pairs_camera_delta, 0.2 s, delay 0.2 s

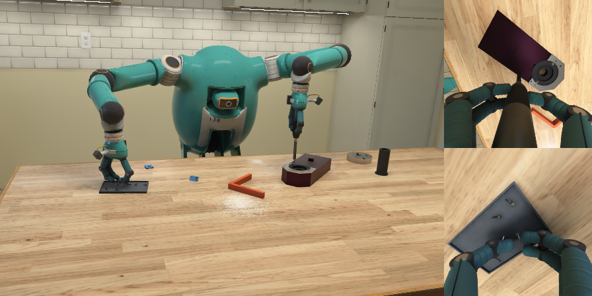R -340 111 1422, 0 94 33, -86 -17 48, 11, tips 0 -14 129, 12 13 131, -12 13 131. L 265 -56 1558, -4 95 29, 3 30 -95, 20, tips 0 20 129, 12 -17 130, -12 -16 130. Base. Camera 527, 4 -96 -28

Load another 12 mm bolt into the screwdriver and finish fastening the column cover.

R: position x=+0 y=+0 z=+0 grip=+1 thumb thumb_x=+0 thumb_y=+0 thumb_z=+0 index index_x=+0 index_y=+0 index_z=+0 middle middle_x=+0 middle_y=+0 middle_z=-1 | L: position x=+0 y=+2 z=+1 grip=-15 thumb thumb_x=+0 thumb_y=-13 thumb_z=-7 index index_x=+0 index_y=+14 index_z=-7 middle middle_x=+0 middle_y=+10 middle_z=-5 | base forward=+0 left=+0 turn_left=+0.0
